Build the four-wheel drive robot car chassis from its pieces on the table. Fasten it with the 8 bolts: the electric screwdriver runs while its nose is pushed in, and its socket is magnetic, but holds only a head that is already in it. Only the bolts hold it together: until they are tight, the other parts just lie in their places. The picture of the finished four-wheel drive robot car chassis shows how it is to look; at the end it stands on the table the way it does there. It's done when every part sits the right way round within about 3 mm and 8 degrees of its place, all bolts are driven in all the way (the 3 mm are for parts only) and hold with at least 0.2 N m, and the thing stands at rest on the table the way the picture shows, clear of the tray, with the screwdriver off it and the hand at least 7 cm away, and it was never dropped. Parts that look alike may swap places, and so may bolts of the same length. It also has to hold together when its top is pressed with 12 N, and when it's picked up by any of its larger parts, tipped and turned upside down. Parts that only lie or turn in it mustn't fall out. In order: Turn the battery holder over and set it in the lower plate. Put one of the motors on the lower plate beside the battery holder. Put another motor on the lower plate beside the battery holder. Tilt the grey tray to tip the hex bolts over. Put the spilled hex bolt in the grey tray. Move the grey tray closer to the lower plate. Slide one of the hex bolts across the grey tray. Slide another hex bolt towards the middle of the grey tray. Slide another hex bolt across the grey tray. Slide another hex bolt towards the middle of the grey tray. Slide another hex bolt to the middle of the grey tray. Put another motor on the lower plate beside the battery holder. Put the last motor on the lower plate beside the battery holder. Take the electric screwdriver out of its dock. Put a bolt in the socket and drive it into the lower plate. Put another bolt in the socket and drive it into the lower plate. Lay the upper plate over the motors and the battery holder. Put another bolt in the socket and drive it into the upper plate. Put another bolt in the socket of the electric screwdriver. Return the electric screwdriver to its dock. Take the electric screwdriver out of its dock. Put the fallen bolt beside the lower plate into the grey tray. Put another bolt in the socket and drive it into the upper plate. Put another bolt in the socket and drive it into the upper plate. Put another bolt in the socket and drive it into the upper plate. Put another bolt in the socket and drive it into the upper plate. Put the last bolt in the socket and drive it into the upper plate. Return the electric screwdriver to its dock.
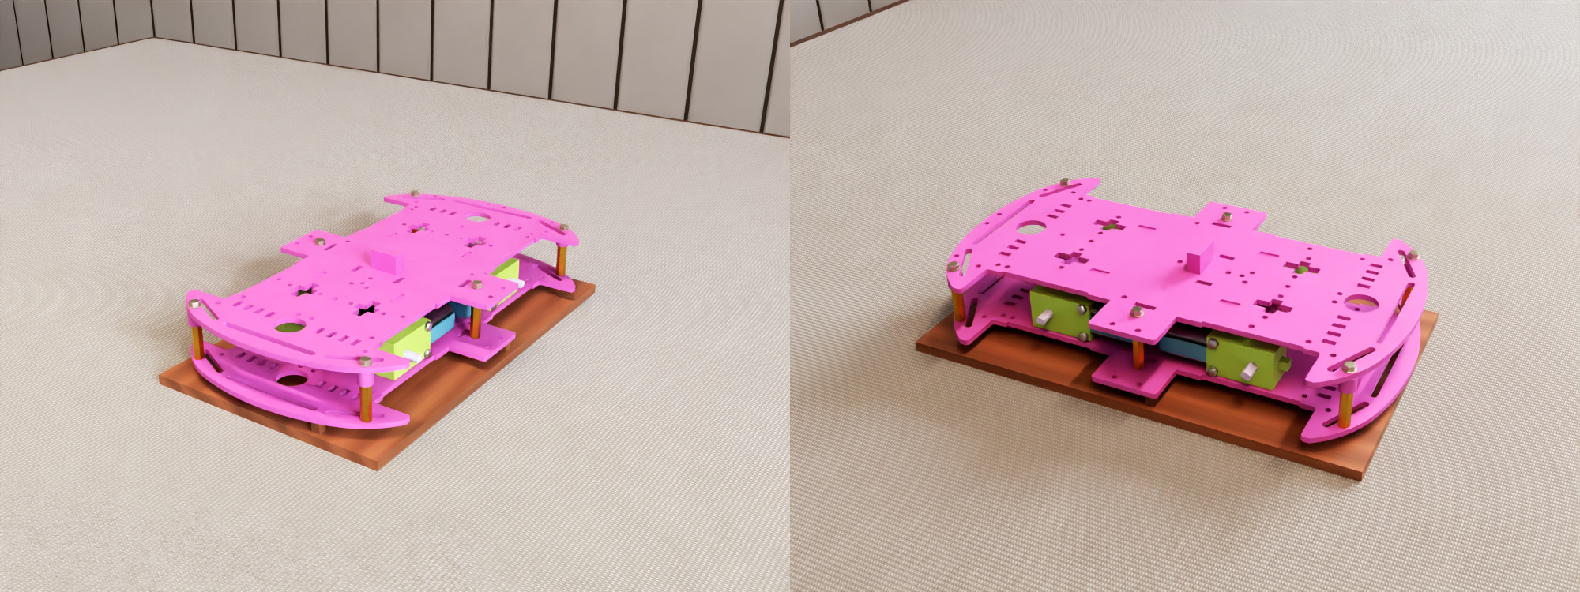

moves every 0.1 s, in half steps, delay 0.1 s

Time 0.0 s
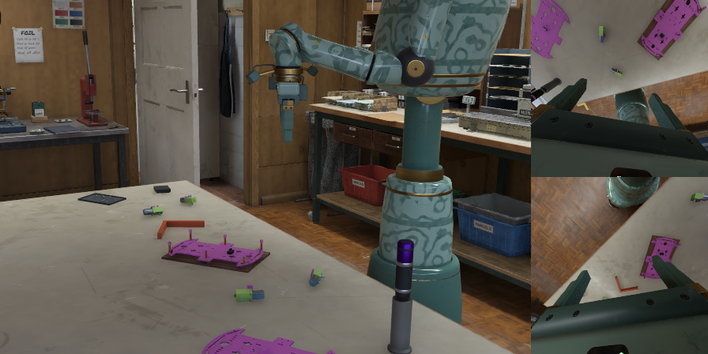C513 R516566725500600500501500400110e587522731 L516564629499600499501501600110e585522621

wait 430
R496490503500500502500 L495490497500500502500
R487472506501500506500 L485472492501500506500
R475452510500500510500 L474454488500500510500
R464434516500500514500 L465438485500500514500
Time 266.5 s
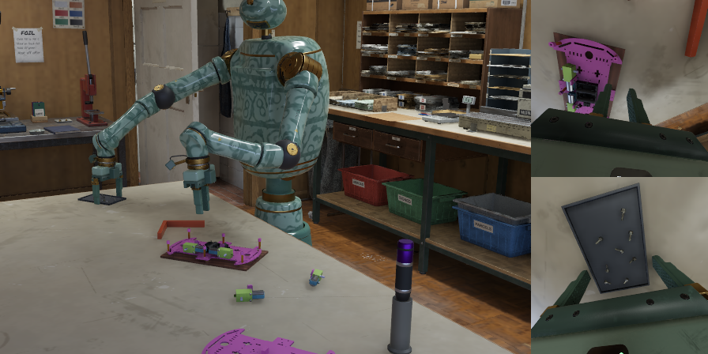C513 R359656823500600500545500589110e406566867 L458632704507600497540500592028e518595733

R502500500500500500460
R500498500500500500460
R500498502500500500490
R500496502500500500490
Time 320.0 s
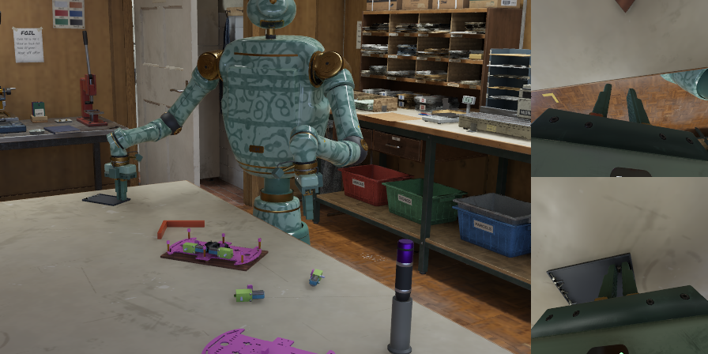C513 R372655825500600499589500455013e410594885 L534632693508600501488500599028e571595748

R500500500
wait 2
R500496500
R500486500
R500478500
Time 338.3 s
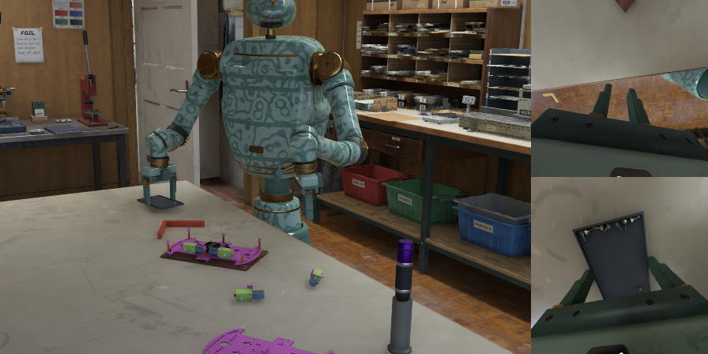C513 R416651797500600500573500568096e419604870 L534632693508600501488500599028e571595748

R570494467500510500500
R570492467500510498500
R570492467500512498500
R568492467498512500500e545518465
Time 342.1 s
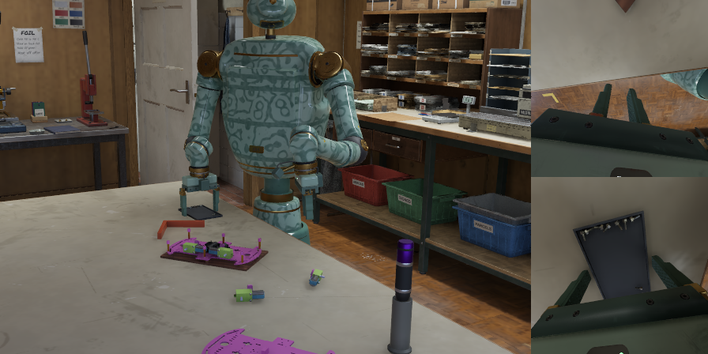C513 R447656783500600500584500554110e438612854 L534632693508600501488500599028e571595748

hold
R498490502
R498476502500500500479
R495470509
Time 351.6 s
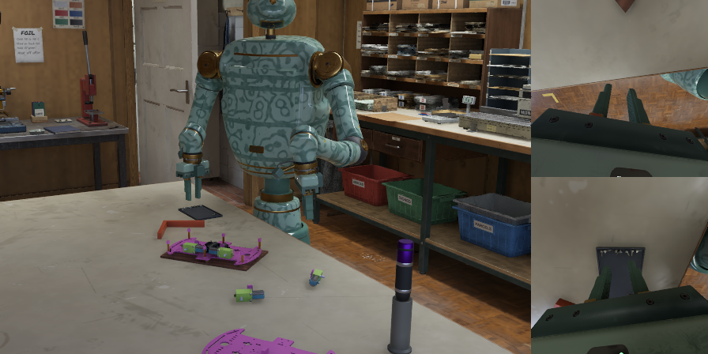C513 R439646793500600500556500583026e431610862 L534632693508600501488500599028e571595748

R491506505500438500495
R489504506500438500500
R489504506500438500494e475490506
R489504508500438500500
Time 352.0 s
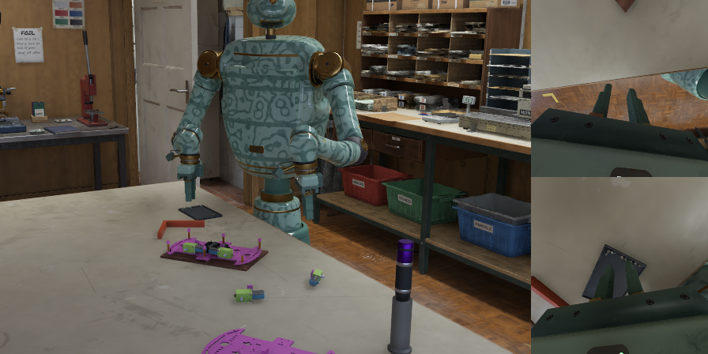C513 R436647794500600500511500599015e424607864 L534632693508600501488500599028e571595748

R489504508500438500497
R489504506500446498500
R492504503500456498500
R496502503500470500500e494496503
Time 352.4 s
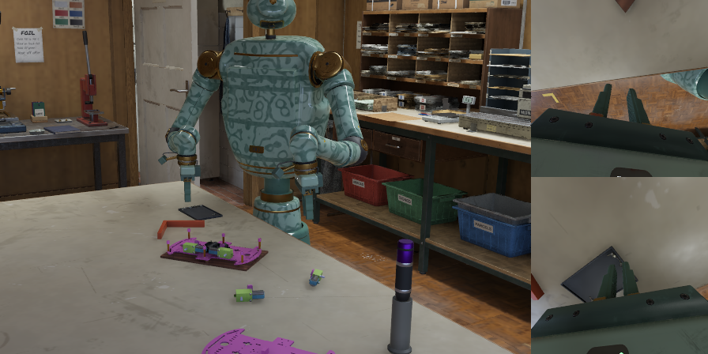C513 R435648795500600500472500596012e418604865 L534632693508600501488500599028e571595748

hold
R500500502500498500500
hold
hold
hold
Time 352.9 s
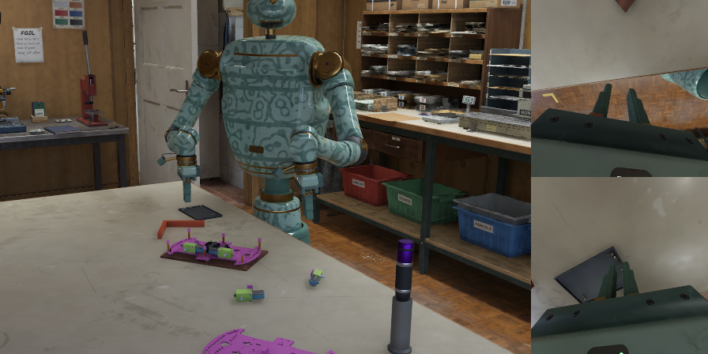C513 R434649795500600500470500595012e418604865 L534632693508600501488500599028e571595748

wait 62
R500500500500498500500
R500510498500486500500
R500520498500474500500
R500520500500476500500
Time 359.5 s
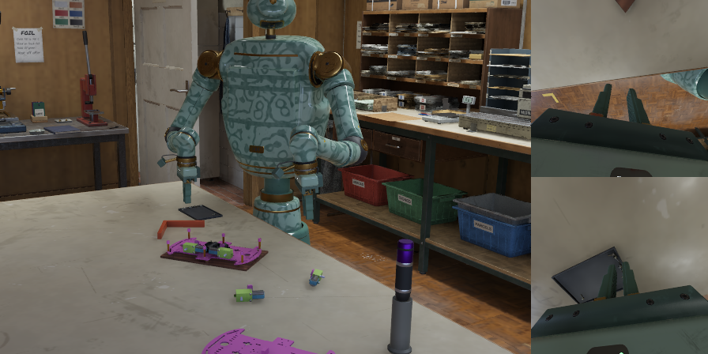C513 R434651795500600501458499591012e418604865 L534632693508600501488500599028e571595748

R500514502500486500500
R500512502500494500500
R502510500498498500500
R502506500
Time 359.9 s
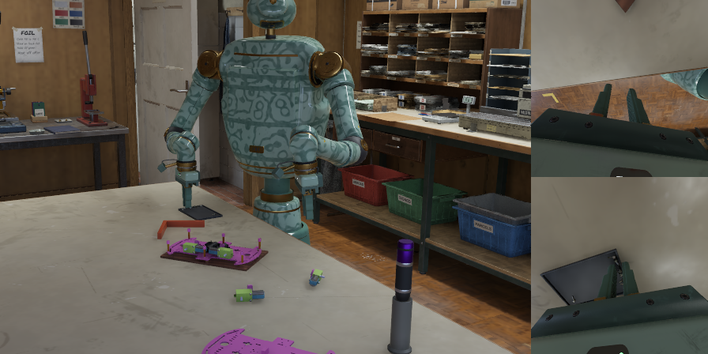C513 R435654795500600500454500589012e418604866 L534632693508600501488500599028e571595748

hold
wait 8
R500498500500500500497
hold
R500500500500500500497
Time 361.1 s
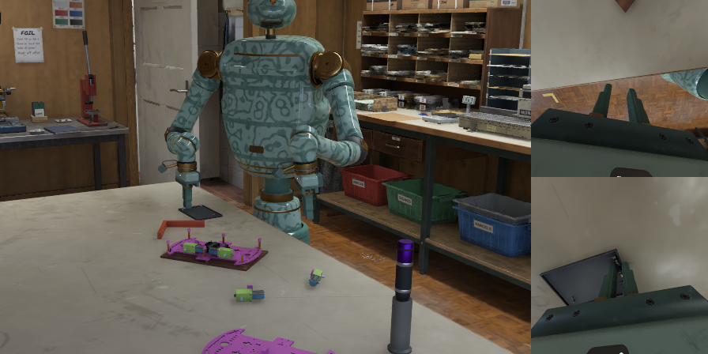C513 R435654795500600500454500589008e418604866 L534632693508600501488500599028e571595748

hold
hold
hold
R500500500
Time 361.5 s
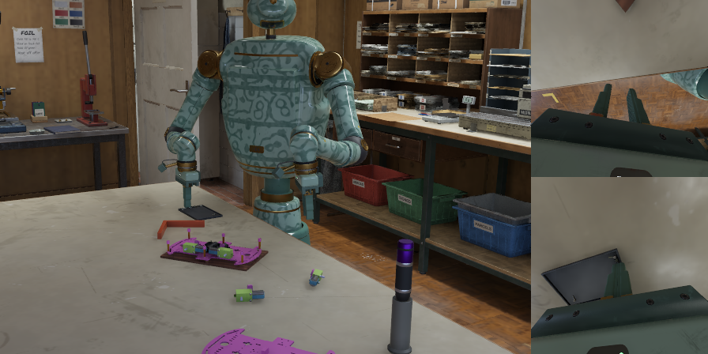C513 R435653795500600500454500589000e418604866 L534632693508600501488500599028e571595748

hold
hold
hold
hold
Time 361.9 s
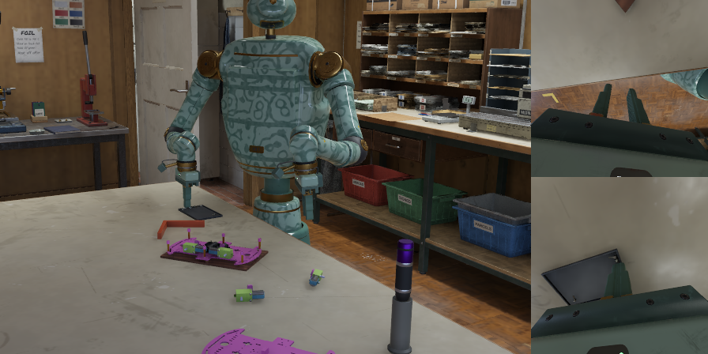C513 R435653795500600500454500589000e418604865 L534632693508600501488500599028e571595748

hold
hold
hold
hold
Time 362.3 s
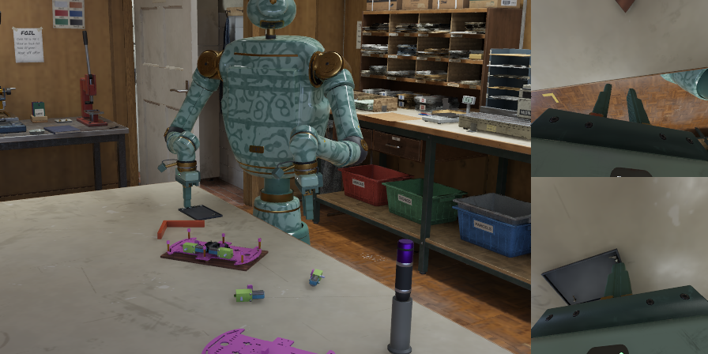C513 R435653795500600500454500589000e418604865 L534632693508600501488500599028e571595748

R500496500
R502488502
R502484502
hold
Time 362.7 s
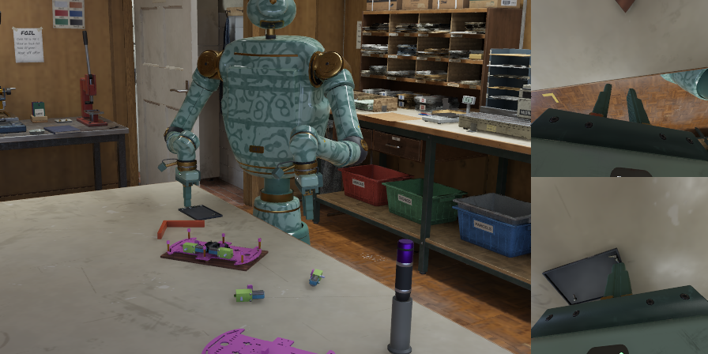C513 R435652795500600500454500589000e418604865 L534632693508600501488500599028e571595748

hold
hold
hold
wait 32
R500498500500500500508
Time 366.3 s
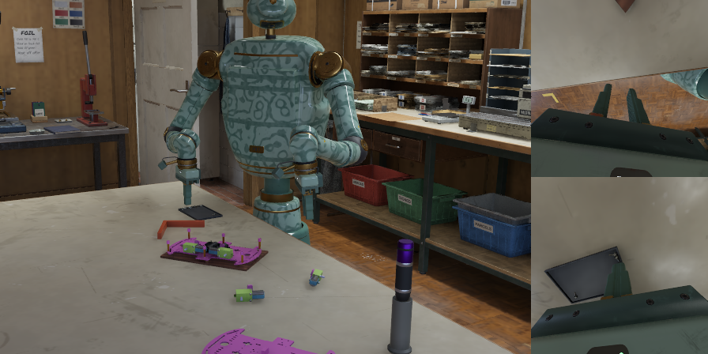C513 R435651795500600500454500589000e417604865 L534632693508600501488500599028e571595748

R509492505
R522482509500498498506
R526480512
R522482513
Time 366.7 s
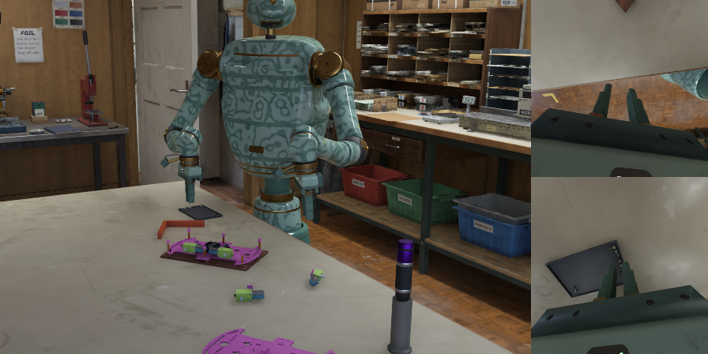C513 R439648797501600500453500588012e418604866 L534632693508600501488500599028e571595748

R513490508
hold
hold
hold
hold
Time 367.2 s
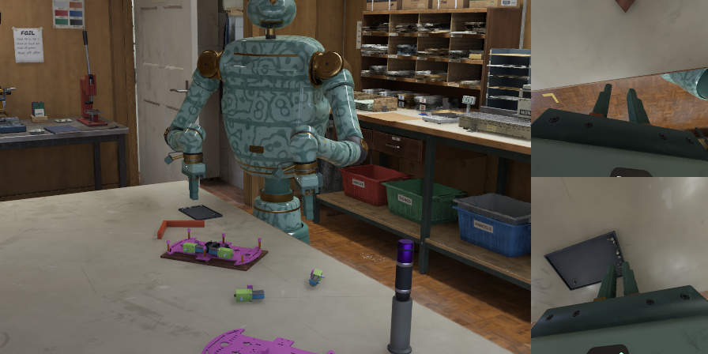C513 R440647797501600500453500588012e418604866 L534632693508600501488500599028e571595748

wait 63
R498502498
R485512492
R474520488
R476524489
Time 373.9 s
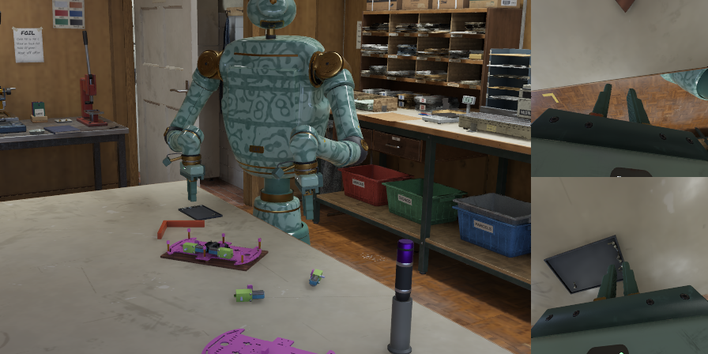C513 R437650796501600500453500588012e417604865 L534632693508600501488500599028e571595748

R485524492
R491518497
R498512500
hold
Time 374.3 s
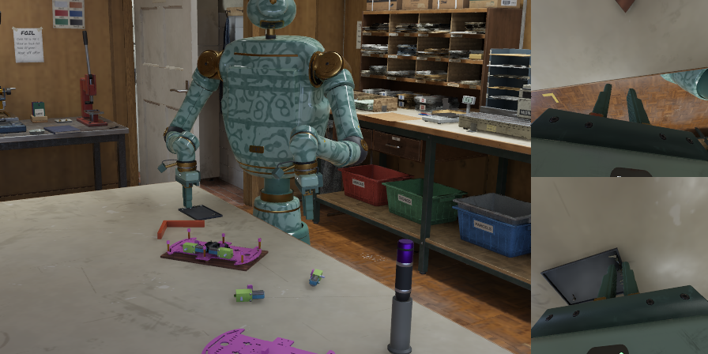C513 R435654795501600500453500588012e417604865 L534632693508600501488500599028e571595748

hold
hold
R500500500500502500500
hold
hold
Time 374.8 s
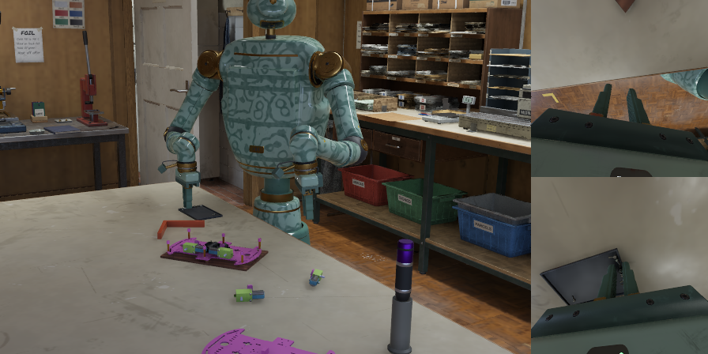C513 R435654795501600500454500589012e418604865 L534632693508600501488500599028e571595748

hold
hold
hold
hold
hold
R500500502
hold
hold
hold
hold
hold
hold
hold
hold
R500502500
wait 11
R498498502500500500497
R498498502500500500508
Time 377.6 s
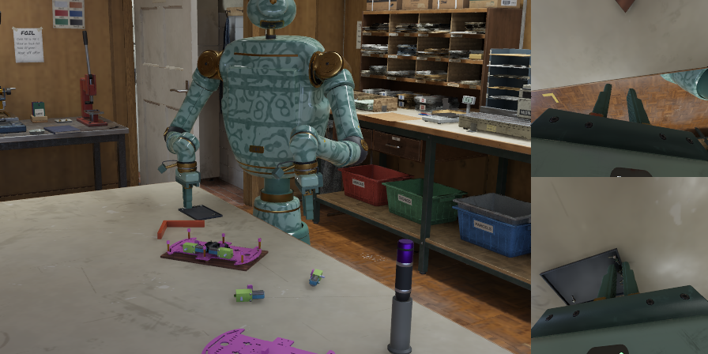C513 R435654795501600500454500589012e417604866 L534632693508600501488500599028e571595748

R500500500500500500508
hold
R500498500500500500508
R500498500500500500508
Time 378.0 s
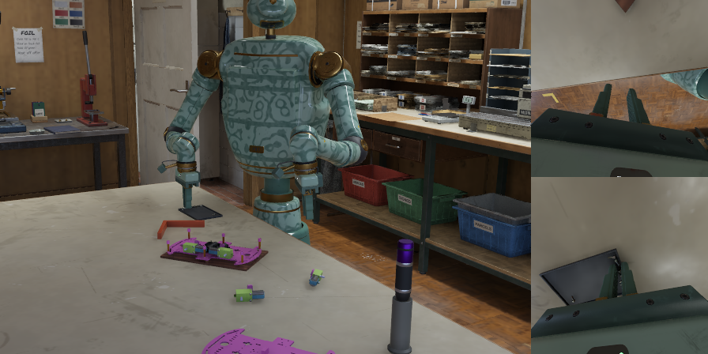C513 R435654795501600500454500589008e417604866 L534632693508600501488500599028e571595748

R500498500500500500508
R502500500500500500508
Re509504503
R500500502500500500508
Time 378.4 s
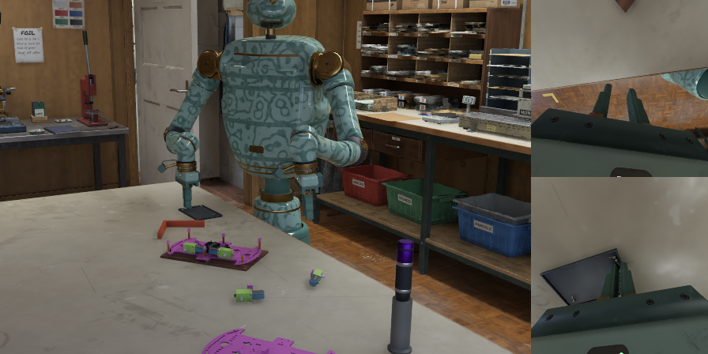C513 R435654795501600500454500589006e418604866 L534632693508600501488500599028e571595748

hold
hold
R500502500500500500508
hold
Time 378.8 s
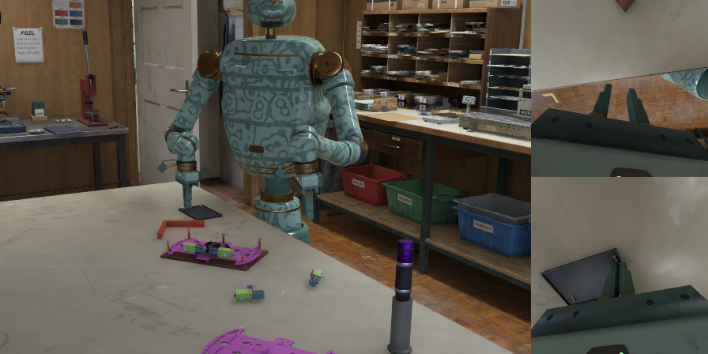C513 R435654795501600500454500589005e418604866 L534632693508600501488500599028e571595748

hold
R505502491
R512504476
R516504469500498500508
